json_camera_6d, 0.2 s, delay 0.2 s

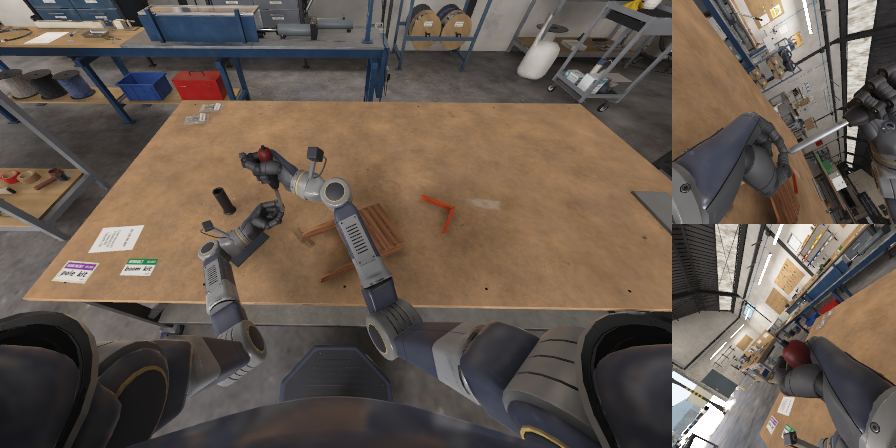R -224 -127 516, -97 18 -14, -23 -83 51, 0, tips 35 65 102, 20 39 67, 5 37 67, -9 33 63, -22 31 60. L -152 -36 673, 98 -11 -16, 0 82 -57, 0, tips 16 -41 106, 19 -53 108, 6 -45 63, -10 -43 56, -22 -42 51. Base. Head 0 55. Camera 699, 0 -57 -82
{"right": {"position": [-0.224, -0.127, 0.516], "rotation": [0.020, -0.526, -0.850, -0.228, -0.831, 0.508], "gripper": 0.000, "thumb": [0.035, 0.065, 0.102], "index": [0.020, 0.039, 0.067], "middle": [0.005, 0.037, 0.067], "ring": [-0.009, 0.033, 0.063], "little": [-0.022, 0.031, 0.060]}, "left": {"position": [-0.152, -0.036, 0.673], "rotation": [-0.199, -0.562, -0.803, -0.001, 0.820, -0.573], "gripper": 0.000, "thumb": [0.016, -0.041, 0.106], "index": [0.019, -0.053, 0.108], "middle": [0.006, -0.045, 0.063], "ring": [-0.010, -0.043, 0.056], "little": [-0.022, -0.042, 0.051]}, "base": [0.000, 0.000, 0.000], "head": [-0.001, 0.958]}

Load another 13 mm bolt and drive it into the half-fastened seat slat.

{"right": {"position": [-0.225, -0.121, 0.522], "rotation": [0.027, -0.526, -0.850, -0.228, -0.831, 0.507], "gripper": 0.000, "thumb": [0.034, 0.068, 0.099], "index": [0.021, 0.047, 0.057], "middle": [0.006, 0.043, 0.058], "ring": [-0.010, 0.042, 0.055], "little": [-0.023, 0.042, 0.048]}, "left": {"position": [-0.152, -0.036, 0.672], "rotation": [-0.197, -0.561, -0.804, -0.001, 0.820, -0.572], "gripper": 0.000, "thumb": [0.020, -0.057, 0.095], "index": [0.022, -0.038, 0.097], "middle": [0.006, -0.045, 0.063], "ring": [-0.010, -0.043, 0.056], "little": [-0.021, -0.041, 0.051]}, "base": [0.000, 0.000, 0.000], "head": [-0.002, 0.958]}
